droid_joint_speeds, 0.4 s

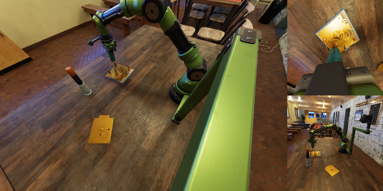R joints -19 41 -17 73 -11 81 88, 509 79 124, -1 0 -100, -94 34 1, 3. Camera 19 441 534, 30 -46 -83, -84 -55 0

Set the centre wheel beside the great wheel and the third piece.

[-0.02, 0.11, -0.01, -0.07, -0.05, 0.03, -0.01, 1.00]
